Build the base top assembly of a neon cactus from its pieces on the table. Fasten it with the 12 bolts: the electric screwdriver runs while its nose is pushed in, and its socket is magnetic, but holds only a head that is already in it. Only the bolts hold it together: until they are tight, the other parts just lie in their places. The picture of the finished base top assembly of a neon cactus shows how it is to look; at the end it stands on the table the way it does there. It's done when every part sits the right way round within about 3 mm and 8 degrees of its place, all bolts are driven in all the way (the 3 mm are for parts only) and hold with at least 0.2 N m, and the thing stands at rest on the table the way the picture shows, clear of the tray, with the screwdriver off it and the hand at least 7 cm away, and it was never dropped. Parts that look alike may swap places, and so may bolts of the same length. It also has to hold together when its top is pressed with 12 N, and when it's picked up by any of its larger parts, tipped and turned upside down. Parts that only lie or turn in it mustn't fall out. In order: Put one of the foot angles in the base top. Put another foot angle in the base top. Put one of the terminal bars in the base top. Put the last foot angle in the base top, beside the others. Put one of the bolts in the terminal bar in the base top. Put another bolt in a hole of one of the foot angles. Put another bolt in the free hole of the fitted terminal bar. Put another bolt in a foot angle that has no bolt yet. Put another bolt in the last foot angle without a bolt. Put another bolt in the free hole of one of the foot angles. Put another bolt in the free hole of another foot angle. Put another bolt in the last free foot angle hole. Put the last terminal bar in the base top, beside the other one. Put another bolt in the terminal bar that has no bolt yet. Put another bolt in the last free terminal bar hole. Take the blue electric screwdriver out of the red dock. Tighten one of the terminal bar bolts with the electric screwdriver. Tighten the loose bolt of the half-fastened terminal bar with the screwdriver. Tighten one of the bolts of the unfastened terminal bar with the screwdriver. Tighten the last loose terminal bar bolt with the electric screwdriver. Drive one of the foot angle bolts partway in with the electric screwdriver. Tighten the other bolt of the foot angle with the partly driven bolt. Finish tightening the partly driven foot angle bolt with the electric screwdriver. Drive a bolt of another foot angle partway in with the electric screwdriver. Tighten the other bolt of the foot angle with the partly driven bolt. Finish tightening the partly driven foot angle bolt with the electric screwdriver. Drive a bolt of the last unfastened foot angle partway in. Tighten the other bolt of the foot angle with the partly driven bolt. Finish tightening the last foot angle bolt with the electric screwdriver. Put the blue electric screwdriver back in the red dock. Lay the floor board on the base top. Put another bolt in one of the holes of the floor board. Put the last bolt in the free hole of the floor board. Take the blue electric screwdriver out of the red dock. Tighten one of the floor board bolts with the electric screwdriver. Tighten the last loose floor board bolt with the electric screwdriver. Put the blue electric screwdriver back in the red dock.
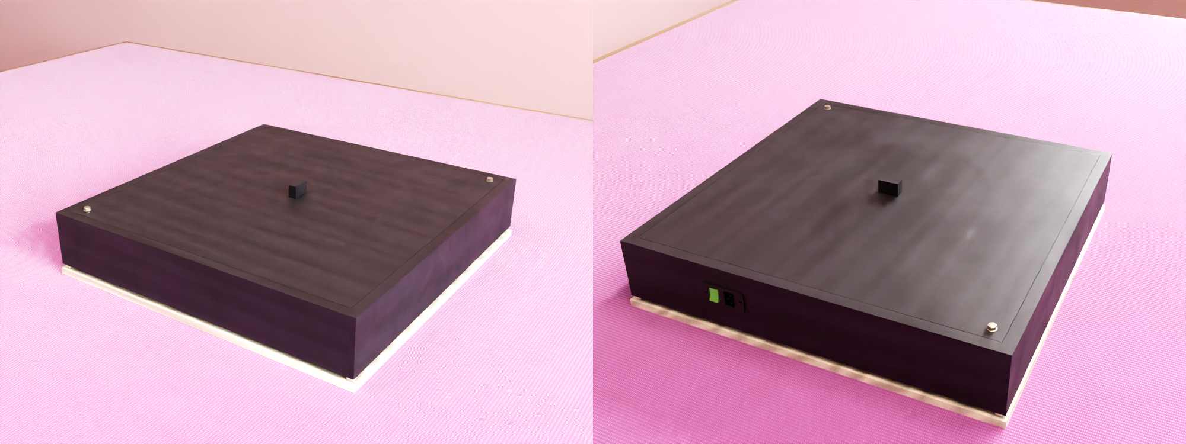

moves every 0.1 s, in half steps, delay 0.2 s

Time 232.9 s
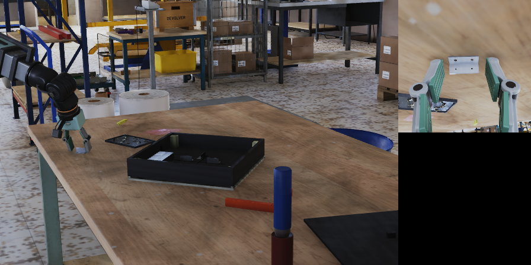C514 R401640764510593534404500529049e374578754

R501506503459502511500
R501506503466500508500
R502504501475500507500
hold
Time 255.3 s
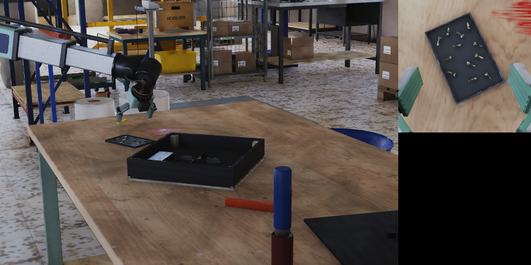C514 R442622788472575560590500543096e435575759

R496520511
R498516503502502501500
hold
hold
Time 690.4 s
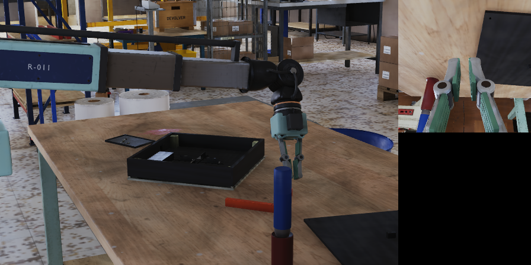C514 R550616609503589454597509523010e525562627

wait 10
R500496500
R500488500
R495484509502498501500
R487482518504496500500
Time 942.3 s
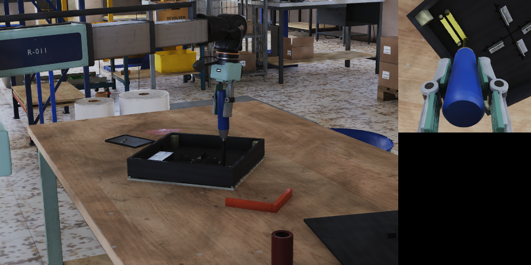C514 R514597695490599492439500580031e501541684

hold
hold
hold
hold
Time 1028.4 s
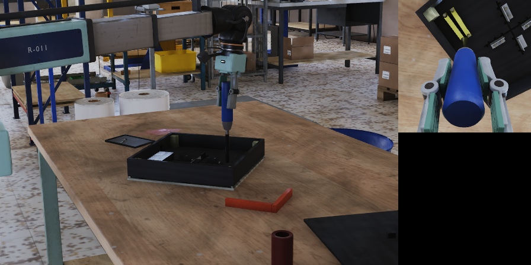C514 R517592695489599492439500580031e504536684

R499506502
hold
hold
hold
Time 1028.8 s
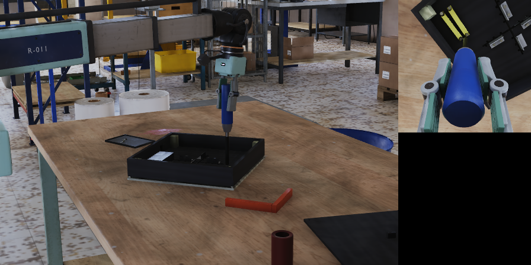C514 R517594696489599492439500580031e504538685

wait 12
R500500500
R500502500
R500504500
R500506500
R500508500
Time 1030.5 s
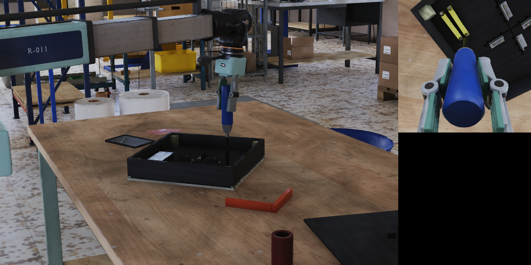C514 R517594696489599492439500580031e504538685

R500508500
R500506500
R500504500
R500504500
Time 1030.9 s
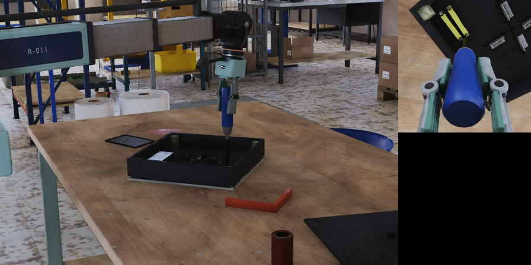C514 R517596696489599492439500580031e504539685

hold
R500502500
hold
hold
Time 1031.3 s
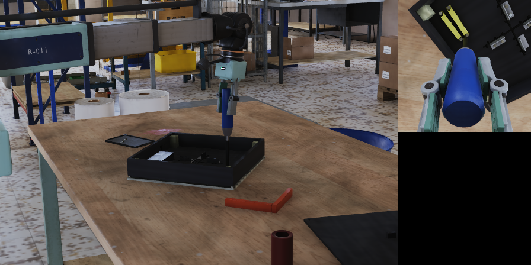C514 R517596696489599492439500580031e504540685

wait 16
R501498498
hold
hold
R501498498
R502498497
hold
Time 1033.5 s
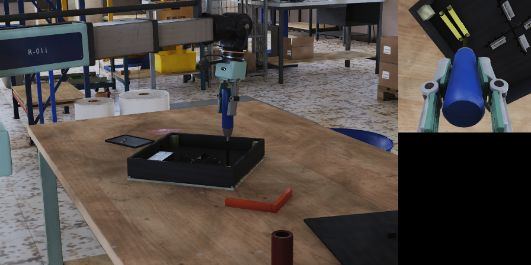C514 R517597696489599492439500580031e504541685

hold
R502498497
hold
hold
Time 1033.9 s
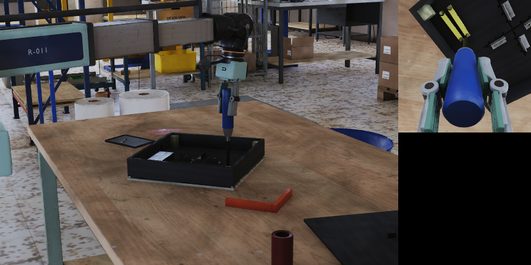C514 R517597695489599492439499580031e505541685

hold
hold
hold
hold
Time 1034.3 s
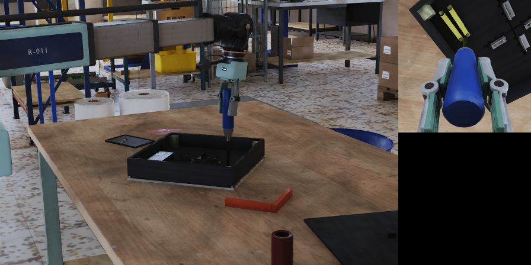C514 R518597695488599493439499580031e505541684

hold
hold
hold
hold
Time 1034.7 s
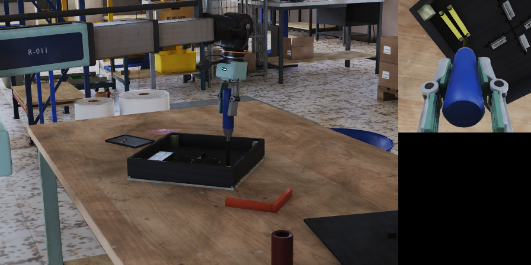C514 R518597695488599493439499580031e505541684

hold
hold
hold
hold
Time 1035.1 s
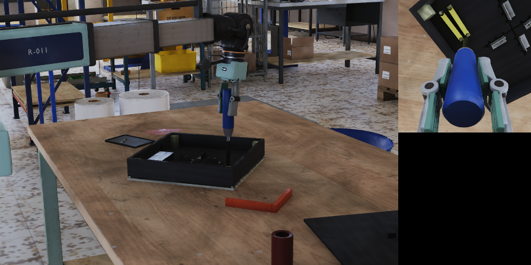C514 R518597695488599493439499580031e505541684

hold
hold
hold
hold
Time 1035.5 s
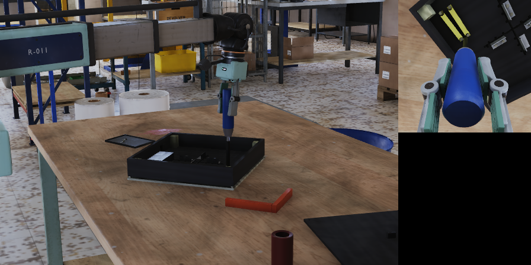C514 R518597695488599493439499580031e505541684

hold
hold
hold
hold
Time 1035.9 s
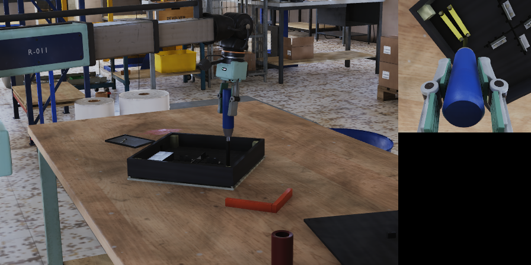C514 R518597695488599493439499580031e505541684

hold
hold
hold
hold
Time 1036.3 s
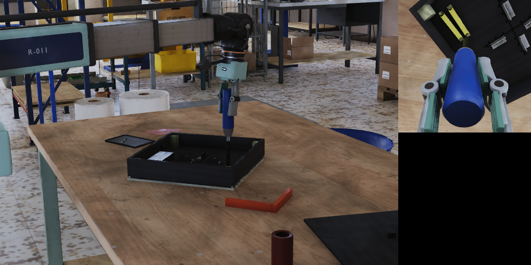C514 R518597695488599493439499580031e505541684

hold
hold
hold
hold
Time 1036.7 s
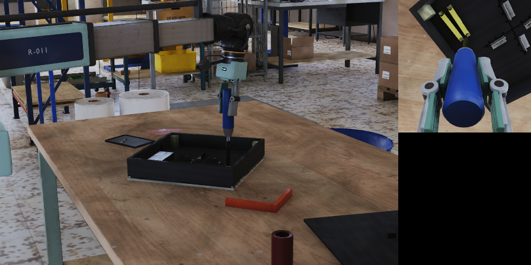C514 R518597695488599493439499580031e505541684

hold
hold
hold
hold
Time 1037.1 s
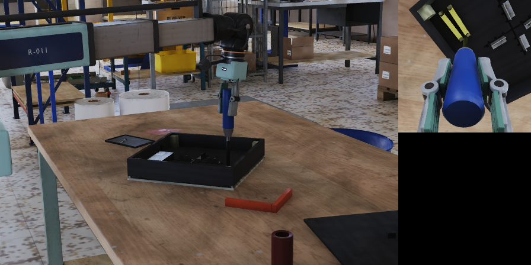C514 R518597695488599493439499580031e505541684

hold
hold
hold
hold
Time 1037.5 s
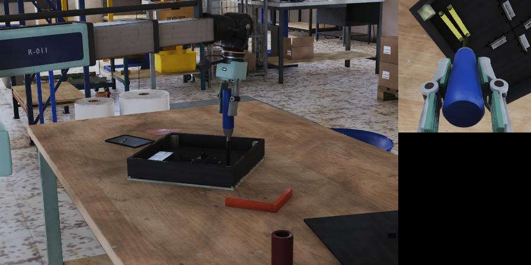C514 R518597695488599493439499580031e505541684

hold
hold
hold
hold
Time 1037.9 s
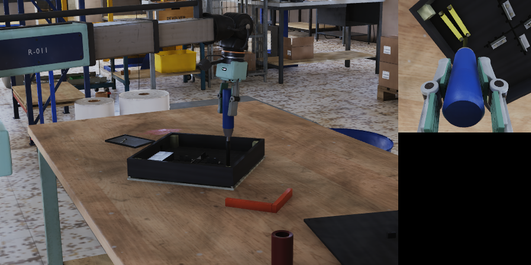C514 R518597695488599493439499580031e505541684

hold
hold
hold
hold
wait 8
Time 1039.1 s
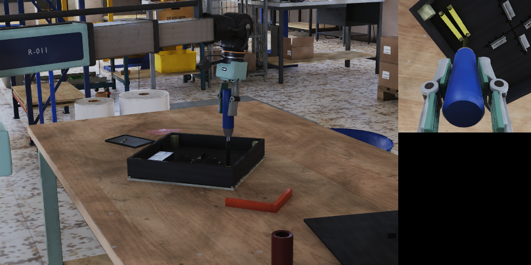C514 R518597695488599493439499580031e505541684

hold
hold
hold
hold
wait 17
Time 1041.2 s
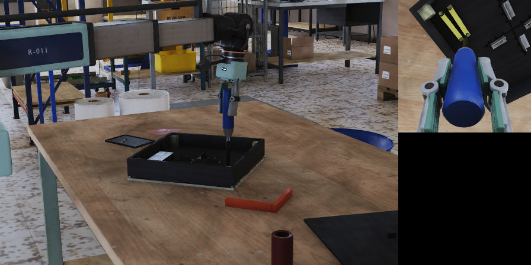C514 R518597695489599493439499580031e505541684

hold
hold
hold
hold
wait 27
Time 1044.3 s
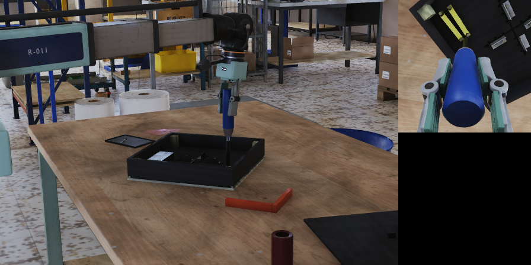C514 R518597695489599493439499580031e505541684

hold
hold
hold
hold
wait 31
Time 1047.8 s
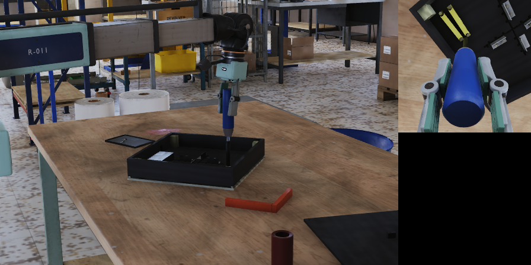C514 R518597695489599493439499580031e505541684

hold
hold
hold
hold
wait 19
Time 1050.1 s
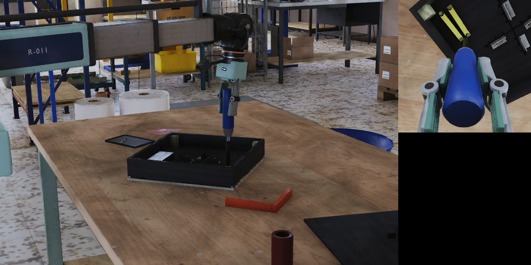C514 R518597695489599493439499580031e505541684

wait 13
R501498498
hold
R503498499
hold
R504498498
hold
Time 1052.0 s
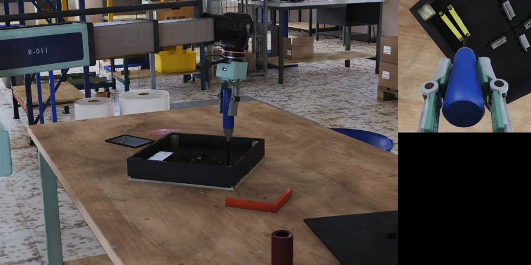C514 R518597695488599493439499580031e505541684

hold
hold
hold
hold
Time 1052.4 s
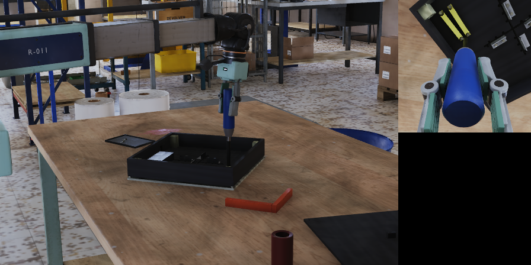C514 R518597695488599493439498580031e506541684

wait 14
R500498500
R500496500
R497494501
R497490501
R496486500
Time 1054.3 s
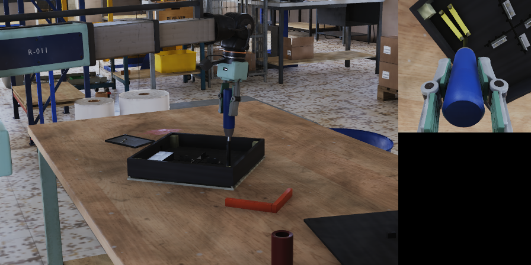C514 R518597695488599493439498580031e505541684

R497482501
R498480496
R498482487
R499484474
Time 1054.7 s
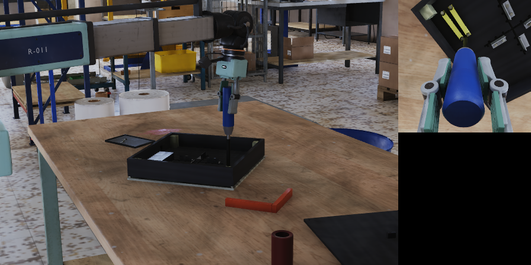C514 R518595695489599492439499580031e505539684

R498490460
R497494452
R494498453
R496500459
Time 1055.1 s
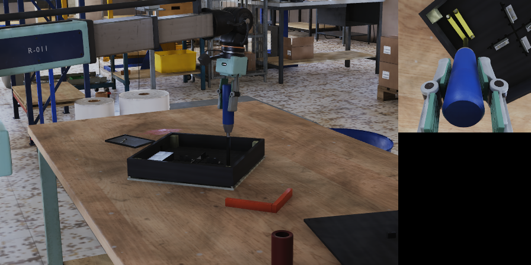C514 R517593691489599492439500580031e504537682

R496502470
hold
hold
hold
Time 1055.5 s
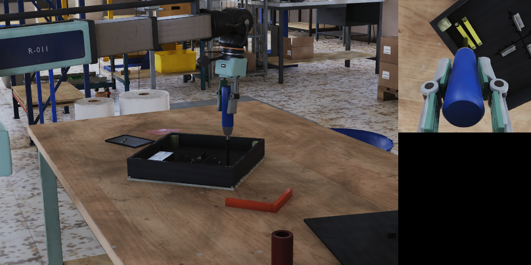C514 R517593685489599492439500580031e503537676

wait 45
R500494500
R501490503
R499488511
R500488521
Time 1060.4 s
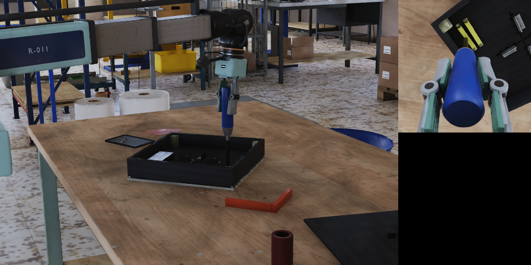C514 R517593685489599492439500580031e503538675

R498490536
R500494548
R500498548
R500502541
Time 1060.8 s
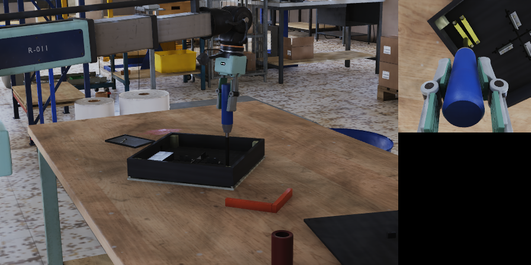C514 R517592688489599492439500579031e503536677

R498506529
R499508518
R499508511
hold
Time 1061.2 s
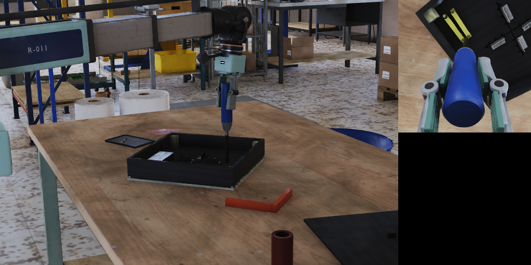C514 R517592694489599492439500580031e504537683

R499502502
R500500500
hold
hold
hold
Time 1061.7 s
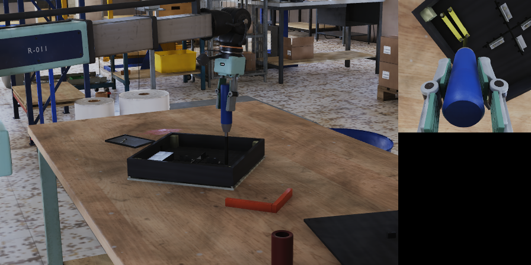C514 R516593695489599492439500580031e504538684

hold
hold
hold
hold
hold
hold
hold
hold
hold
hold
hold
R502498501
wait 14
R500500500
R500504500
R500506500
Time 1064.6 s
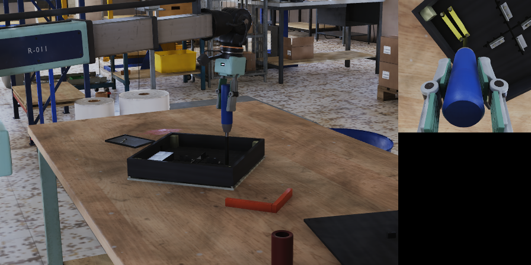C514 R517594695489599492439500580031e504538685

R500508500
R500506500
R500506500
hold
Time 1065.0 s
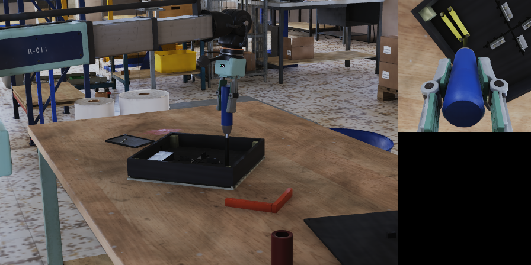C514 R517595695489599492439500580031e504539685

R500502500
hold
hold
hold
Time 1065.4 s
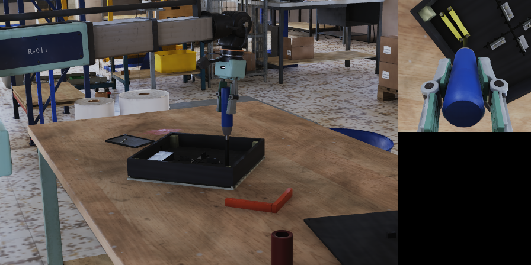C514 R517596695489599492439500580031e504540685

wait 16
R501498498
hold
hold
R501498498
R501498498
hold
hold
hold
hold
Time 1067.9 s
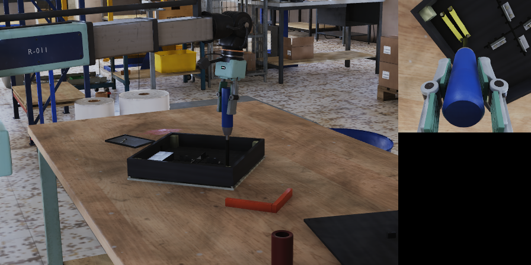C514 R517596695489599492439500580031e504540684

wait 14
R503498499
hold
R504498498
R504498498
